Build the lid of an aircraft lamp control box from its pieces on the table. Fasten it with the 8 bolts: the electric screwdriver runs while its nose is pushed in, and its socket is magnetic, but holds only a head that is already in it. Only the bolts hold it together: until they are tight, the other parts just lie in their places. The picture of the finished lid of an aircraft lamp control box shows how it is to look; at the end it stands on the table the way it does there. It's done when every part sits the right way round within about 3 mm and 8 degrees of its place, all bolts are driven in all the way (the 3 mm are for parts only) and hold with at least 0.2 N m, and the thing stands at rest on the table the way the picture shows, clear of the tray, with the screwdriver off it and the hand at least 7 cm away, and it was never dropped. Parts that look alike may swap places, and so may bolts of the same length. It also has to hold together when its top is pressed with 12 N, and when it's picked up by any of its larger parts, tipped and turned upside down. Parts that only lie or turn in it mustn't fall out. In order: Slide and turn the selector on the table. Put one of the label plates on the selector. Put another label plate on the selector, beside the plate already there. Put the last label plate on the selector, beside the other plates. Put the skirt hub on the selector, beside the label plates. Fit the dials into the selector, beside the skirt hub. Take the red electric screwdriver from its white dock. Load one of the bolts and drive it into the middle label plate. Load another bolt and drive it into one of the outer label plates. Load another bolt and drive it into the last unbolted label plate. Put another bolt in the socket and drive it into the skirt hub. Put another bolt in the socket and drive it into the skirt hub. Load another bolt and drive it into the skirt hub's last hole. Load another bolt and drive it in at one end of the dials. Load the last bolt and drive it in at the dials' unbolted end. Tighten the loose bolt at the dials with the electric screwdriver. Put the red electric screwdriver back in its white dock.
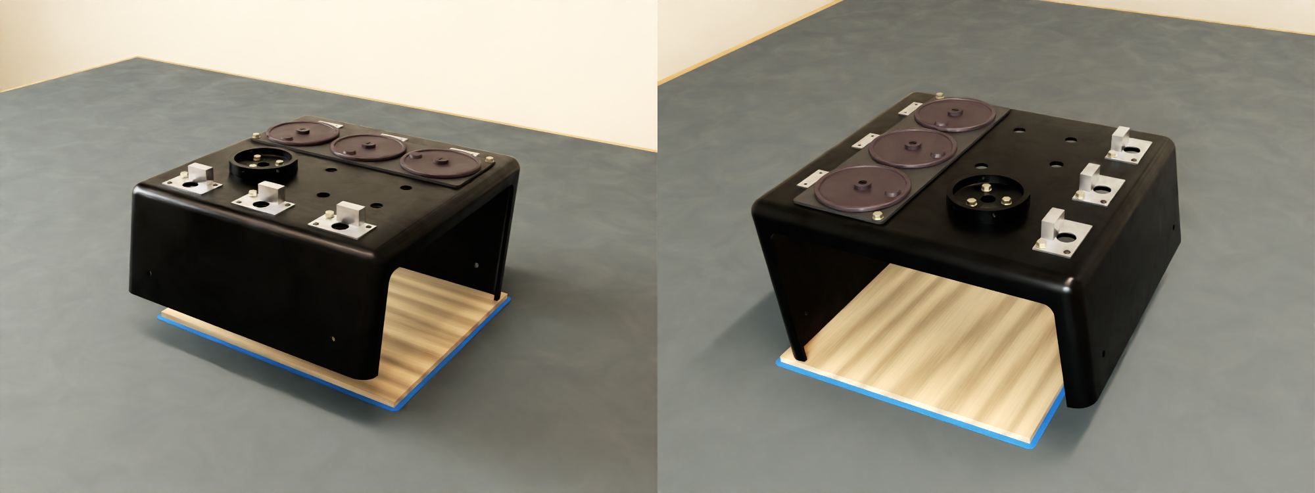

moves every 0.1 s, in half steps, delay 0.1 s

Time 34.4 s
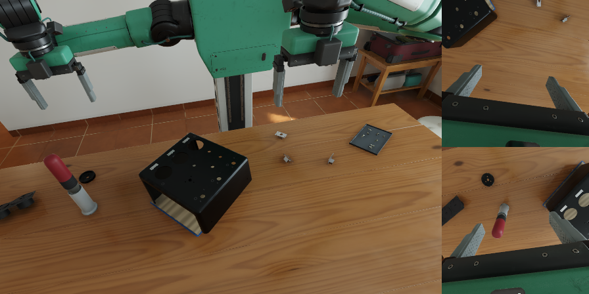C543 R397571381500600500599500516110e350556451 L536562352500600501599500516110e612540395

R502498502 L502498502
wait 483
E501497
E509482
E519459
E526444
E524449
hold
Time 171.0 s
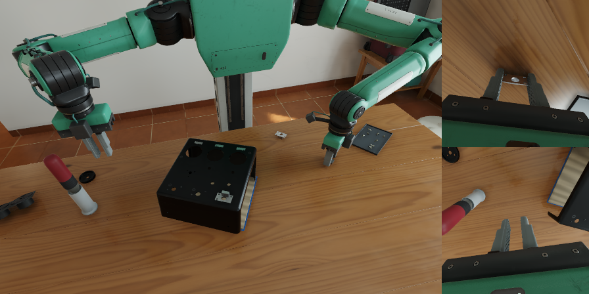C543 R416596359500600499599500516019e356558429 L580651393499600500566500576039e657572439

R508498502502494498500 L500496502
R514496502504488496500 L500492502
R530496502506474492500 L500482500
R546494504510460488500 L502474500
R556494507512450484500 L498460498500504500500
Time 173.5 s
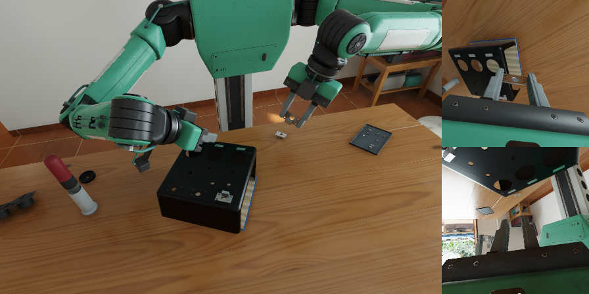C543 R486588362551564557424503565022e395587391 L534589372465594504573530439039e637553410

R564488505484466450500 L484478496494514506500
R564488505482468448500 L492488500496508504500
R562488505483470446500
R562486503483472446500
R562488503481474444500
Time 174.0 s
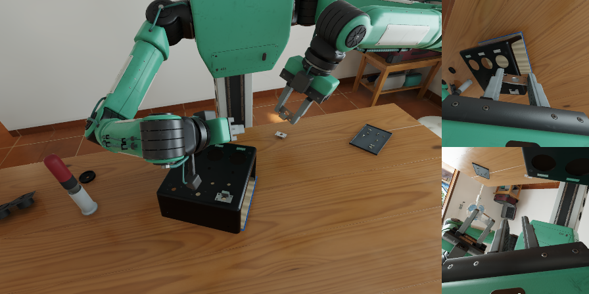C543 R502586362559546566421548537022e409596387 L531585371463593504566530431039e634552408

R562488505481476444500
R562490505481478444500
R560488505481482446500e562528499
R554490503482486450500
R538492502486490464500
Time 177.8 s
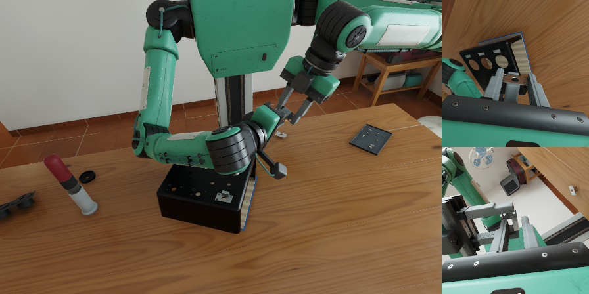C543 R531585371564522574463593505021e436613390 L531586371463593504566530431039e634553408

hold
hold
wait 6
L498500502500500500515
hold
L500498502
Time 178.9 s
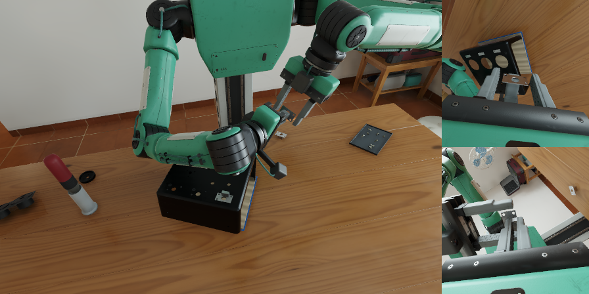C543 R531585371564522574463593505007e436613390 L531586371463593504566530431054e634553408

hold
hold
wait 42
R498498500
R494496496 L500494502
R484496490500502504500 L504486502
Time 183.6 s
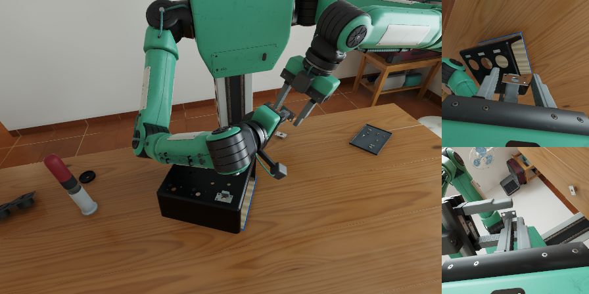C543 R531585371564522574463593505007e436613390 L531585371463593504566530431054e634553408

R472500480504504516500 L508478502
R462508476506508532500 L512470502
R458518478508514546500e454458480 L514460500
R458524482509518556500 L518466508500500498500
R456526484511522560500 L518490530500498494500
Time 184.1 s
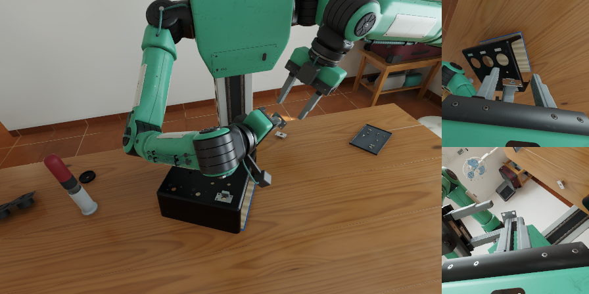C543 R524587366563532571445583511007e429608387 L534580371463593504566530431054e635550409

R458526486509524560500 L518522550500496490500
R458526486507526558500 L513544558500496490500e520506516
R458526484507530558500 L509556560500496490500
R456526482505534556500 L507560560500496490500
R456528484503536554500 L505562560500496488500
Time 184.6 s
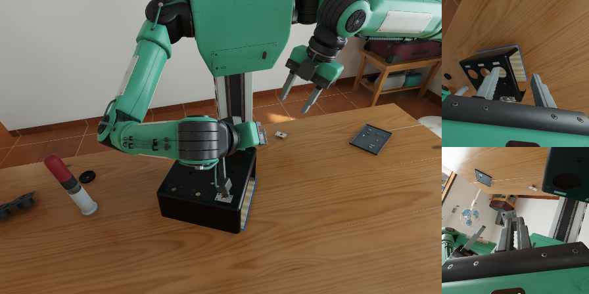C543 R512593361554557562416543534007e418596384 L538585382469595503570525433054e640549413

R456524482504538552500 L507562558500496488500
R456524482502540550500 L509564558500496488500
R456524482500542548500 L509566560500496490500
R456524482498544548500 L507564562500496490500e502520504
R456524482498548546500 L507562564500496490500
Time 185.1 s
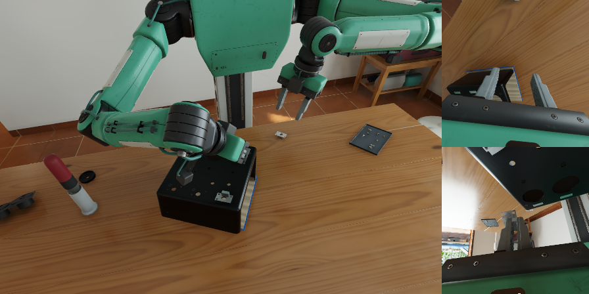C543 R501601356542578546423503564007e408588384 L540602397479598502575518436054e642556415

R456522482496548544500 L505562562500496490500
R456522482494550540500 L505564558500496490500
R454522480492552538500 L505564558500496488500
R454524482490552536500 L507564558498496488500
R456524482488554534500 L509562562498496490500
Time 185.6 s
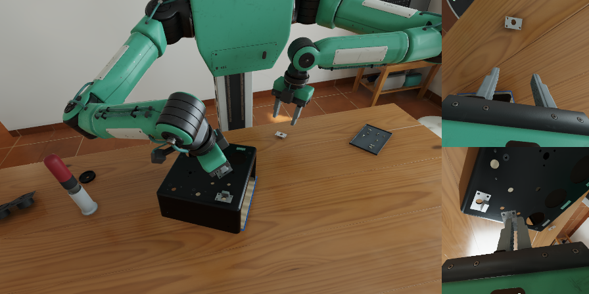C543 R490607351525593528462483591007e402582385 L542620412488599501579510439054e641563415

R456522484486556532500 L509562564500496490500e486540494
R458520484484554530500e480486502 L507556560500496490500
R462516482484550524500 L506548550498498490500
R468510482484542518500 L506538538498498494500
R476508490488530514500 L504526526500498496500
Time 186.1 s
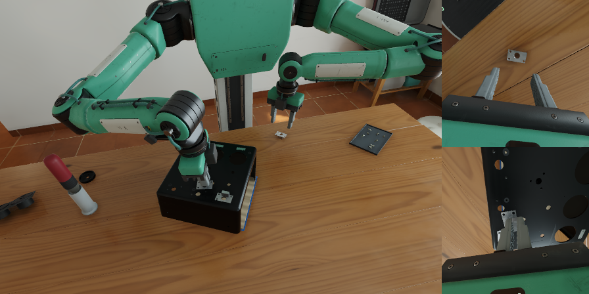C543 R479613346507599507513492599007e396579386 L544635427497600500581502442054e636574413

R486506496492518508500 L504514516
hold
hold
hold
L500500502
hold
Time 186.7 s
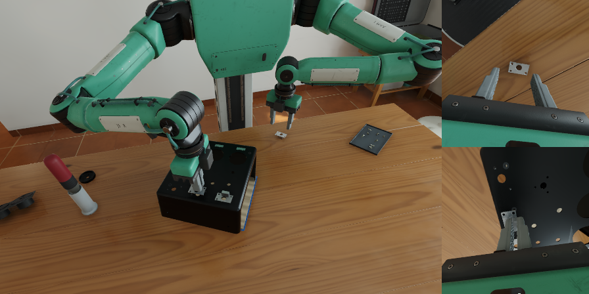C543 R475615344501600500528499596007e395579387 L544639431499600500582501443054e635577414

hold
hold
hold
L500498502
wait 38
R500502502
R500506502500502502500
R500512504
R500514504
R500512502
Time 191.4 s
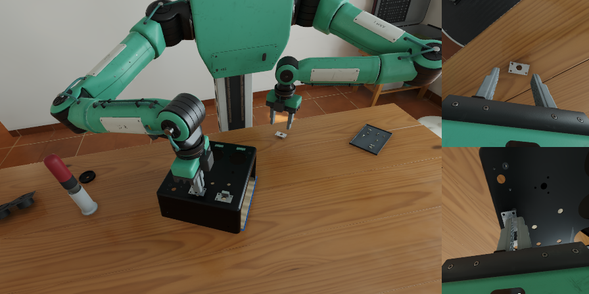C543 R475616344501600501529499596007e395579387 L544639431499600500582501443054e635578414

R500508502
R500506502
hold
hold
R498502502500500500500
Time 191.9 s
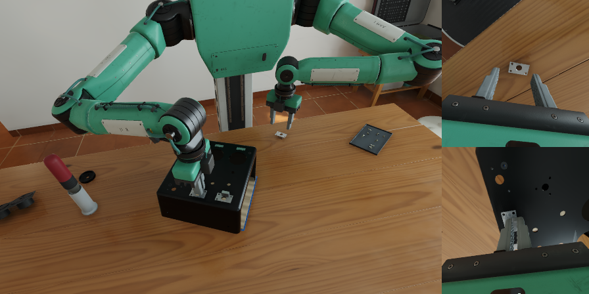C543 R475618344501600500529500596007e395580388 L544639431499600500582501443054e635577414

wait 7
R498500502500500500514
R498500502500500500512
hold
hold
hold
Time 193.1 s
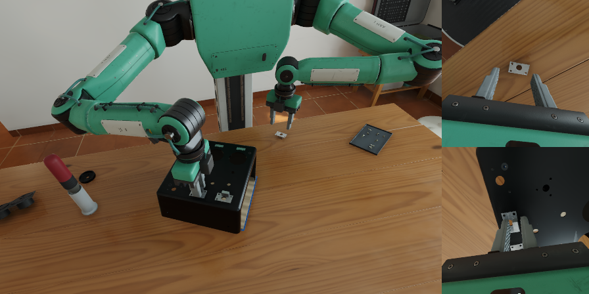C543 R475619344501600500529500596019e394581388 L544639431499600500582501443054e635578414

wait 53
L500500502
L502504500500500498500
L502510498
L504520494
L506530494
L504538496500500498500
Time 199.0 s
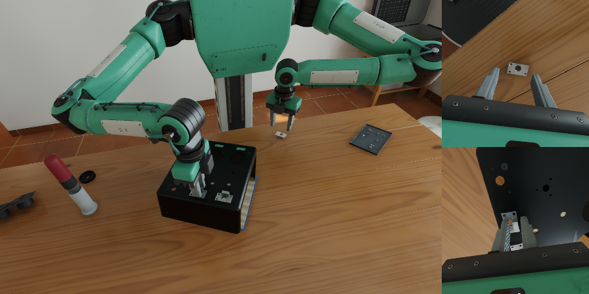C543 R475619344501600500529500596019e394580388 L545641430500600500582500443054e635578414

L502542500
L500534502
L502522502
L500512502
L500506502
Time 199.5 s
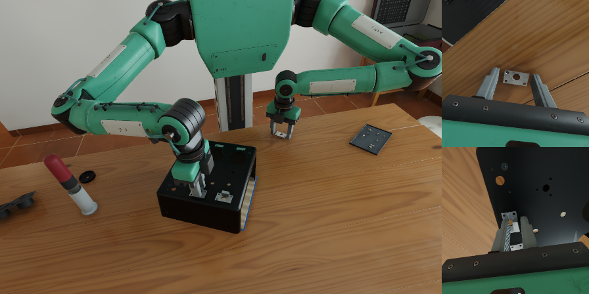C543 R475619344501600500529500596019e394580388 L545650429501600500582499442054e635583416

hold
hold
hold
L500500502498500500460
L500500502498500500460
L500498502500500500460
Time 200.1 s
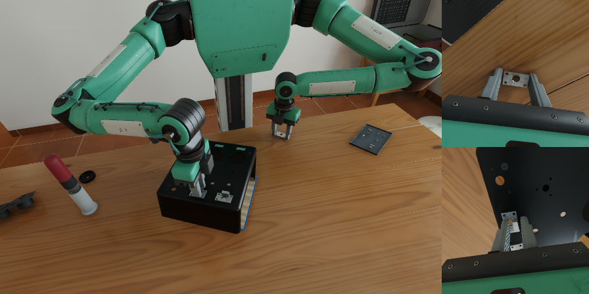C543 R475619344501600500529500596019e394580388 L545652429501600499582499443039e635584416

L500498502500500500490
L500498502500500500490
L500500502500500500490
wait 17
R500496502 L500496502
R500494502 L500490502
R502488502 L500482502
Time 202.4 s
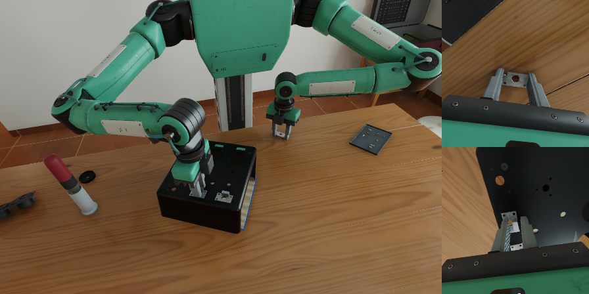C543 R475619344501600500529500596019e394580388 L545651429501600500582499443039e635584416

R502480502 L498464500500498502500
R502472504500500500503 L494450496502490506500
R504460508498500494500 L484450486506472516500
R508450514496500486500 L476458476512456524500
R514446526492500472500 L470464468516448530500
